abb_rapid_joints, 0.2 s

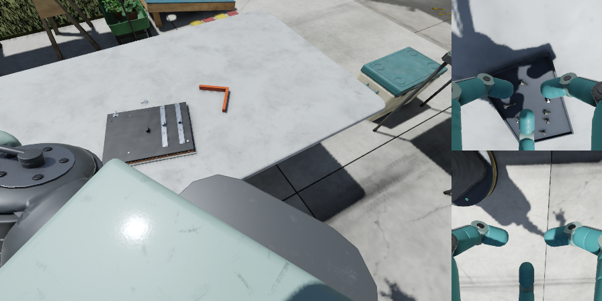R joints 133 65 -126 121 -106 102 -98, 384 -344 1030, 0 0 -100, 43 -90 0, 43, tips 0 -30 133, 26 15 133, -25 14 133. L joints 61 111 -129 64 -49 50 55, -27 772 787, 0 0 -100, -80 60 0, 34, tips 0 25 133, 21 -12 132, -22 -13 133. Torso joints 352. Base. Head 30 59. Camera 81 36 1372, 45 26 -85, 50 -87 0
T_ROB_R: MoveAbsJ [133.1,65.3,-126.3,121.2,-105.6,102.0,-97.9], vmax, fine, tool0;
T_ROB_R: g_MoveTo 43.3;
T_ROB_R: Set_thumb [0.0,-30.3,133.0];
T_ROB_R: Set_index [25.7,14.5,132.9];
T_ROB_R: Set_middle [-25.4,14.4,132.6];
T_ROB_L: MoveAbsJ [61.4,110.7,-128.8,63.9,-49.4,49.8,54.6], vmax, fine, tool0;
T_ROB_L: g_MoveTo 33.7;
T_ROB_L: Set_thumb [0.0,25.0,132.7];
T_ROB_L: Set_index [21.2,-12.3,132.5];
T_ROB_L: Set_middle [-21.7,-12.6,132.7];
Set_torso [352.1];
Set_base [0.0,0.0,0.0];
Set_head [30.0,58.5];

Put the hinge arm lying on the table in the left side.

T_ROB_R: g_MoveTo 43.5;
T_ROB_R: Set_thumb [0.0,-30.2,133.0];
T_ROB_R: Set_index [25.9,14.5,133.0];
T_ROB_R: Set_middle [-25.6,14.6,132.7];
T_ROB_L: MoveAbsJ [58.6,111.8,-125.3,65.3,-50.6,50.6,55.2], vmax, fine, tool0;
T_ROB_L: g_MoveTo 44.0;
T_ROB_L: Set_thumb [0.0,29.8,132.7];
T_ROB_L: Set_index [26.2,-14.9,132.5];
T_ROB_L: Set_middle [-26.2,-14.8,132.7];
Set_head [29.9,58.5];
